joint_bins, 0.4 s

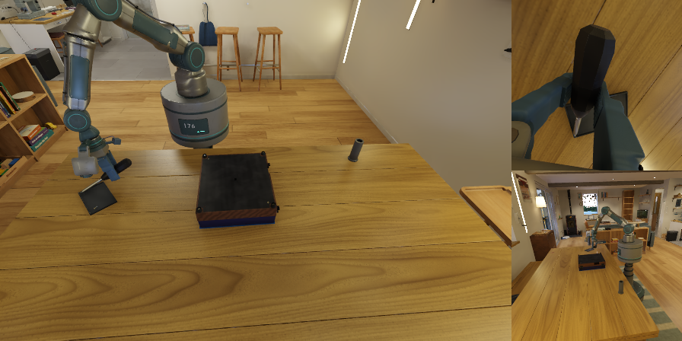R joints 36 49 103 26 30 15, 506 -273 814, 13 18 -97, 95 26 17, 31. Torso joints 208. Base. Camera 1224 226 1467, -74 7 -67, 7 100 2

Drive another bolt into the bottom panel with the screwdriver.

109 140 101 41 167 200 1 128 128 128 128
